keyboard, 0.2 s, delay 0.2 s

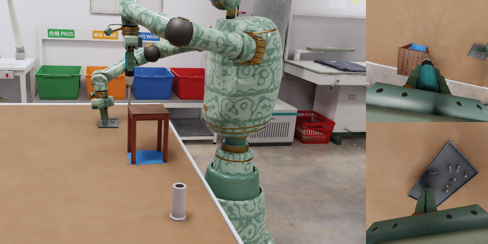R -353 569 1865, 15 99 -9, 53 0 85, 2. L -192 239 1516, 0 100 1, -23 -1 97, 34. Base. Camera 588, 1 28 96, 100 -5 0

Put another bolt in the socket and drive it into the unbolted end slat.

R> d8 r29 s14 k3 q5 j1 x1 L> d1 r1 x34
